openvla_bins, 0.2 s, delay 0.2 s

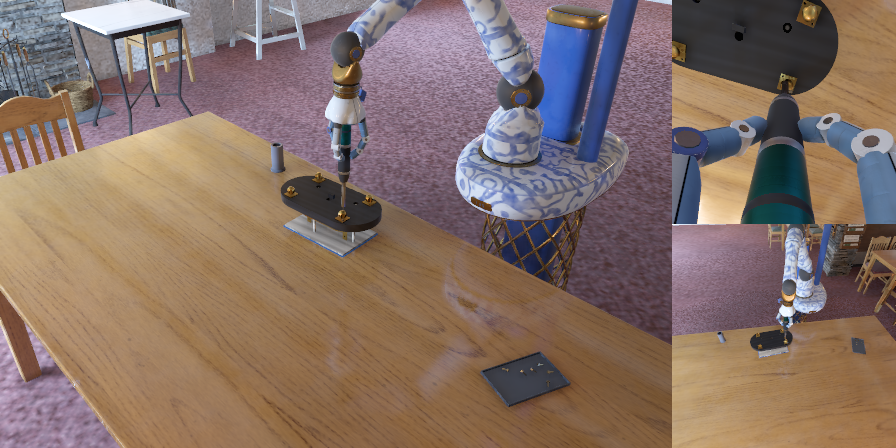R 19 -168 1466, -2 83 56, 57 47 -68, 21, tips 0 -22 146, 17 9 145, -13 7 145. Base. Camera 933, 0 -84 -54

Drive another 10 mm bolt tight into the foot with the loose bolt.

128 129 129 128 129 128 32 128 128 128 128 128 128 128 128 128 128 128 128
